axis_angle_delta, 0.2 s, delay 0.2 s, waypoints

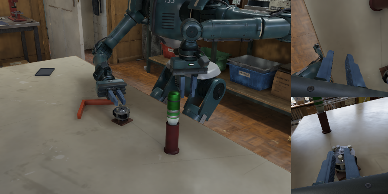R 439 172 65, 18 96 -20, 98 -17 5, 18. L 297 373 132, -1 0 -100, 89 -46 -1, 24. Base. Camera 926 1011 499, -54 -75 -40, -81 58 0

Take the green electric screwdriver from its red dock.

right position: 0.1 -2.3 1.9; rotation: -0.77 0.06 0.64 5.0
left position: 4.8 1.2 6.0; rotation: 0.88 -0.05 0.48 0.5; gripper: 7.6
base: 0.0 0.0 0.0
